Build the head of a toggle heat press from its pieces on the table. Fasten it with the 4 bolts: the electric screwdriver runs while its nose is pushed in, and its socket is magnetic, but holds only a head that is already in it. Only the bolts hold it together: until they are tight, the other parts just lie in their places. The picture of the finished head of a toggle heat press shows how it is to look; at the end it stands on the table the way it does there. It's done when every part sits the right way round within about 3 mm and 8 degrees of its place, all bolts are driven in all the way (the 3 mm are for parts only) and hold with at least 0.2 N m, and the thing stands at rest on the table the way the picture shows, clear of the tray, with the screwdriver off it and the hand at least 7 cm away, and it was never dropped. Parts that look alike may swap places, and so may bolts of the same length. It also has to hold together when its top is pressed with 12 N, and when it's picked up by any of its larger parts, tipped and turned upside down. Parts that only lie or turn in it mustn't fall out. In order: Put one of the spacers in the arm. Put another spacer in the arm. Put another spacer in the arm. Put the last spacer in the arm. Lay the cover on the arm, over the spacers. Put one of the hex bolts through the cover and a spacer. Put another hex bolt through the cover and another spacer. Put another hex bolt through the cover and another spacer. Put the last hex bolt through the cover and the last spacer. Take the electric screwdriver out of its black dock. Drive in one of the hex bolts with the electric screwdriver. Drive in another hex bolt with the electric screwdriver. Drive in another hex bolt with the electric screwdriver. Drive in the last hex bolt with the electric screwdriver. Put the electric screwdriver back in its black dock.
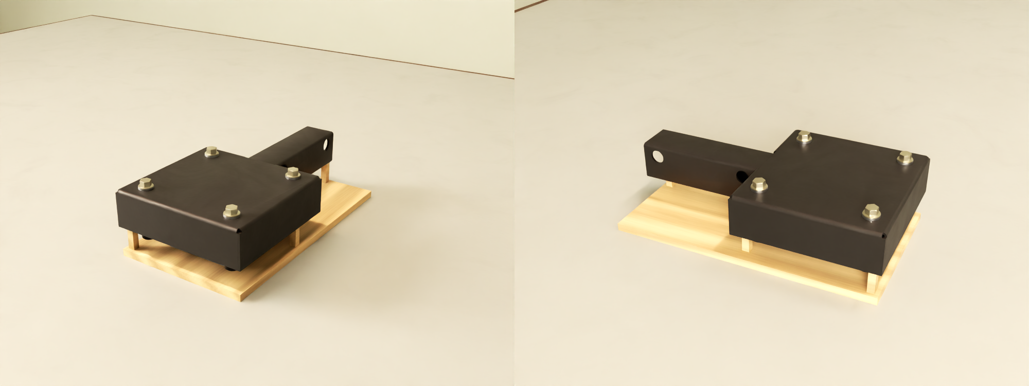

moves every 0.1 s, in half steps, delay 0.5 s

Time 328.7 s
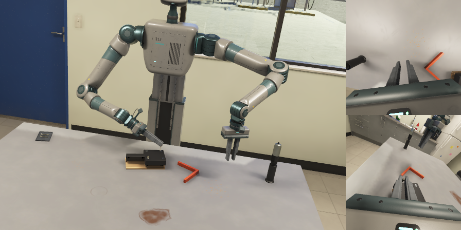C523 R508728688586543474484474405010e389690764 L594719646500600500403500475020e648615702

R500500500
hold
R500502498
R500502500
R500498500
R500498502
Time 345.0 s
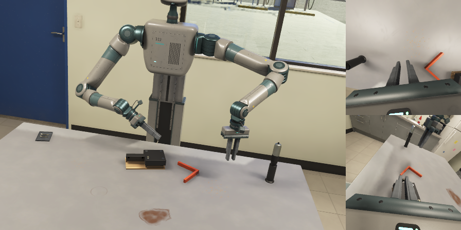C523 R503719689581554476486477404010e387689765 L594719646500600500403500475020e648615702

R364550534528512576500
R364548534526512576500
R376548533523510570500e518488442
R392552530519510563500e510480443
R418556524514508549500e504474446
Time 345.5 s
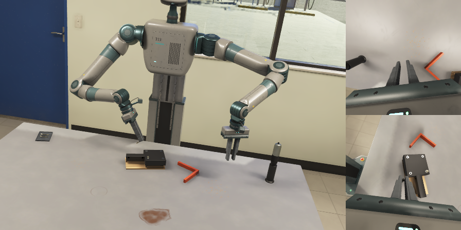C523 R477729695543589486488490401010e381682757 L594719646500600500403500475020e648615702

R445556516508504531500e501474454
R471550510505502518500e500480468
R486538505
R496524504e499492486
R498514504
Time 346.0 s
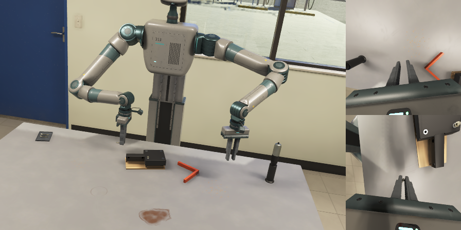C523 R450740702493600500482499402010e382679746 L594719646500600500403500475020e648615702

R500508502
hold
hold
hold
hold
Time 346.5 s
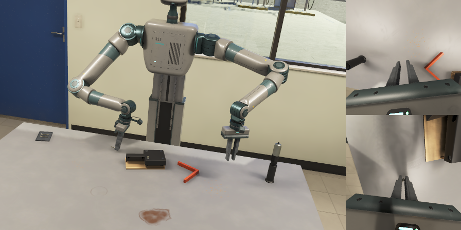C523 R445749703481598504480500402010e383675740 L594719646500600500403500475020e648615702

hold
hold
hold
R498498502
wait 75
R500498502500500500515
R500498502500500500511
hold
R498500502
R498498502
R498494502
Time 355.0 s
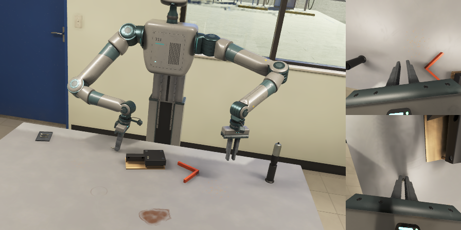C523 R445750703482598504480500402010e382675739 L594719646500600500403500475020e648615702

R498484502
R498468500498504498500
R498456500498510494500
R498452500495524488500
R498460502493534485504
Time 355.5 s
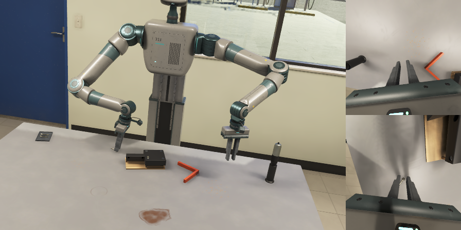C523 R445750703481598504480500402021e382675739 L594719646500600500403500475020e648615702

R500482502491544481500
R500506500493546481497
R500524500495538482500
R498534500495526488500
R500532500
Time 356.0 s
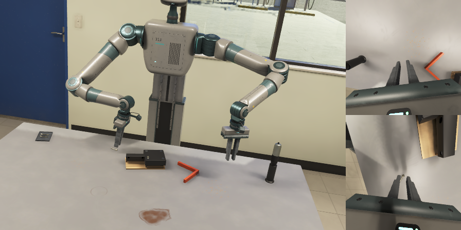C523 R445743703486599503472499404021e380673740 L594719646500600500403500475020e648615702

R500524502
hold
hold
hold
hold
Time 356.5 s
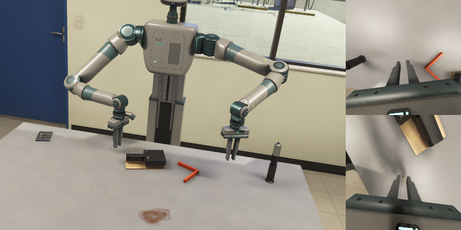C523 R445745703498600501447500415022e375673748 L594719646500600500403500475020e648615702

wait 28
R500500502
R500504502
R500510502
R500516500500498498500
R500520500
R500518500
R500514502500498498500
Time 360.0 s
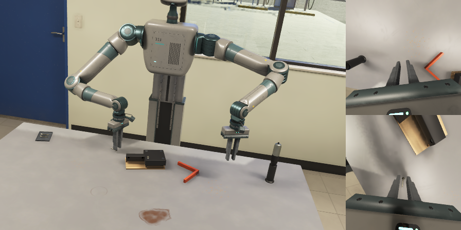C523 R445748703499600500446500416022e375674750 L594719646500600500403500475020e648615702

R500508502
hold
hold
R500498502500500500478
hold
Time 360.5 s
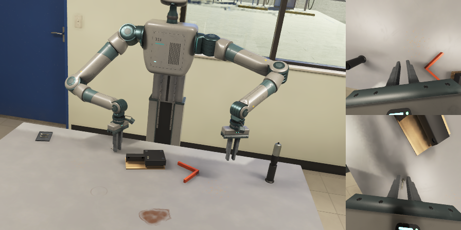C523 R445751702500600500446500416022e376675750 L594719646500600500403500475020e648615702

hold
hold
hold
hold
hold
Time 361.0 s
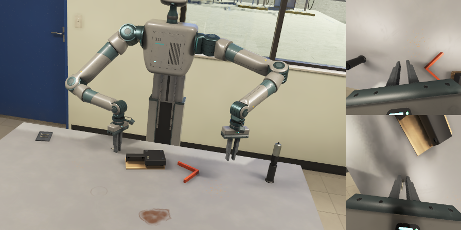C523 R446752702500600500447501415011e376675751 L594719646500600500403500475020e648615702

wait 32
R498494502
R498488502
R502472500500498498500
R508458497500496494500
R521444492498492480500
R535442487497488466500
R555446480496484448500
R568452477493478436500
R578454472489476429500
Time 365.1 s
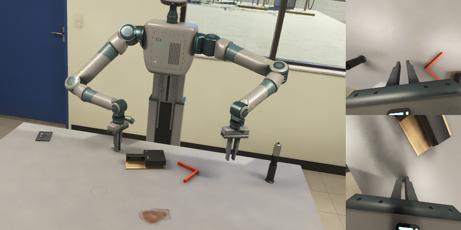C523 R446750702501600501447501415010e376675750 L594719646500600500403500475020e648615702

R582454470484476423500
R582452468482478421500
R580450468480480421500
R578448466476484424500
R578448466474486424500
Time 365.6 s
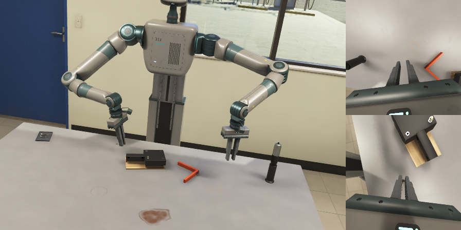C523 R455739699527596500458512410010e370670752 L594719646500600500403500475020e648615702

R574448466472490424500
R568450469472492426500
R558466474475494434500
R546486478478496446500
R533510487485498463500
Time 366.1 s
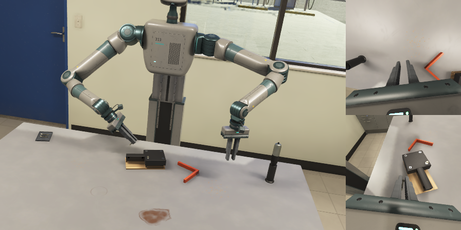C523 R473729692575566499484517403010e369671758 L594719646500600500403500475020e648615702

R519524493490500479500
R510524497495500490500
R502518500
hold
hold
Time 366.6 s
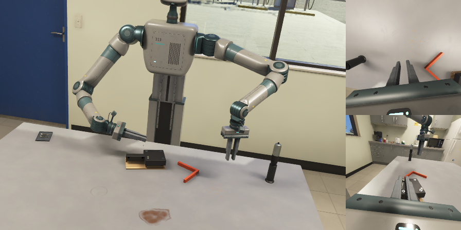C523 R487721686598519498497503400010e385687762 L594719646500600500403500475020e648615702

hold
hold
hold
hold
hold
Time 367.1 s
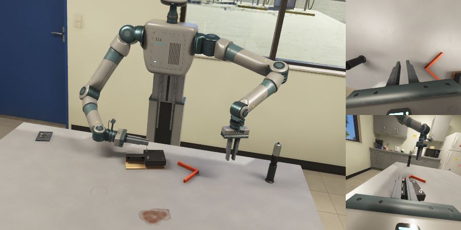C523 R490725684600509497497499400010e393692762 L594719646500600500403500475020e648615702

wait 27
R498500502
R498504502
R498506502
hold
R498504502
R498504502
R498504502
hold
R498502502
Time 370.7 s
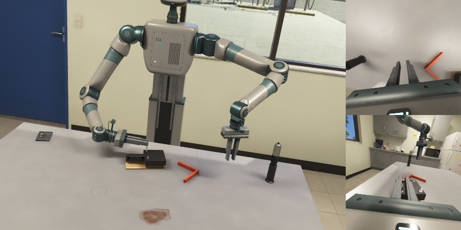C523 R489726684600509497497499400010e394692762 L594719646500600500403500475020e648615702

hold
hold
hold
R498500502
hold
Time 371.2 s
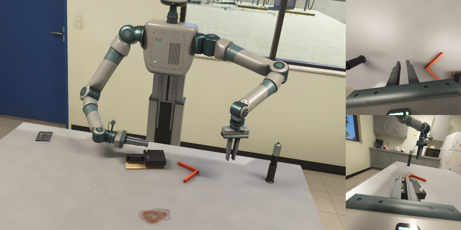C523 R489727684600509497497500400010e394693762 L594719646500600500403500475020e648615702

R498502500
R500502500
hold
R500500502
R498502502
R498504502
R498506502
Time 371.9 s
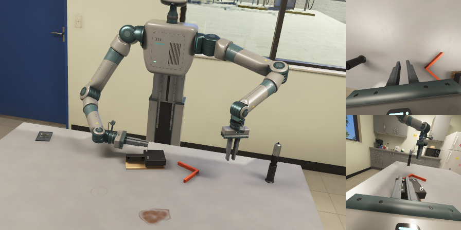C523 R489727684600509497497500400010e394693762 L594719646500600500403500475020e648615702

R498508502
R498510502
R500512502
R500512502
R500512504
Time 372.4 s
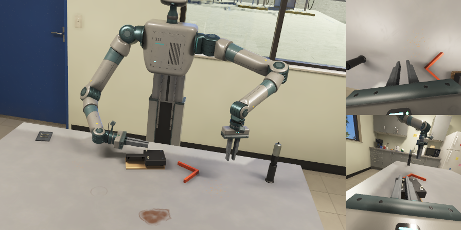C523 R489728684600509497497499400010e395693762 L594719646500600500403500475020e648615702

R498510502
R498510502
R498510502
R498512502
hold
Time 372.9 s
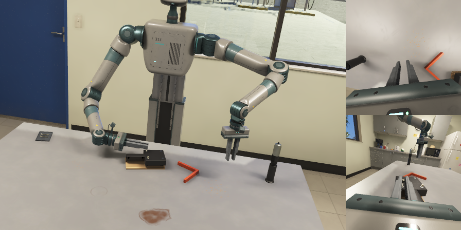C523 R489731684600509497497499400010e396694761 L594719646500600500403500475020e648615702

R498504502
hold
hold
hold
hold
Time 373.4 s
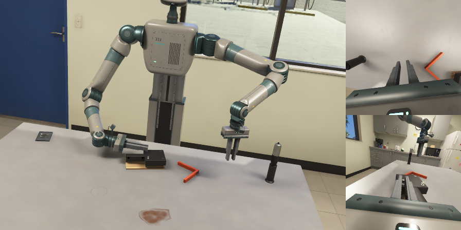C523 R489733684600509497497499400010e397694761 L594719646500600500403500475020e648615702

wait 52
R500498502500500500514
R500498502500500500508
hold
hold
R498498502
R498496502
R498490502
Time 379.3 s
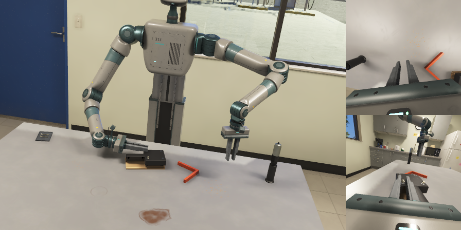C523 R489734684600509497497500400025e398694761 L594719646500600500403500475020e648615702

R494476502502500500500
R490462505504500502500
R473456510514502505500
R451458516527502508500
R419470522541504513500
R396484526556506518500
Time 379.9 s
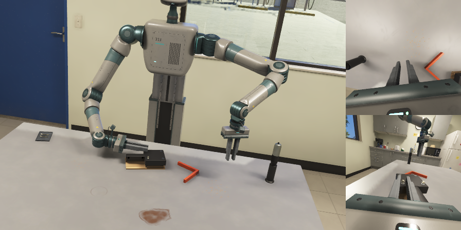C523 R489734684600509497497500400018e397694761 L594719646500600500403500475020e648615702

R382498531564510521500
R376506531568512523500
R374510532568516523500
R374510534568518525500
R374510534566520525500
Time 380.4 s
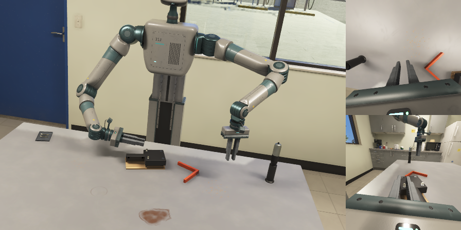C523 R482726686599515498495514401018e387688764 L594719646500600500403500475020e648615702

R372510534566522525500
R372510534566524525500
R372510534564526525500
R372510534562530527500
R372510536560532528500
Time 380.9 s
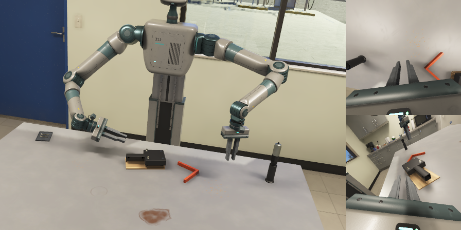C523 R455727693595533500480558421018e367672768 L594719646500600500403500475020e648615702

R372508536560534530500
R370506536558536528500
R370506534556540528500
R370506534554542530500
R370508534554544530500
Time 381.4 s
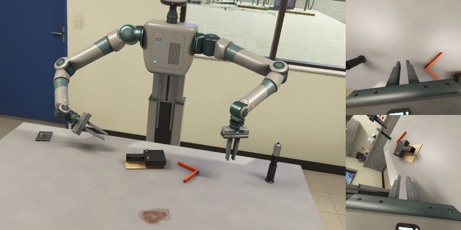C523 R427730700587550503455581463018e354655772 L594719646500600500403500475020e648615702

R372508534552544530500
R370510534550546530500
R372508532546548531500
R370506532544550531500
R370506534543552533500
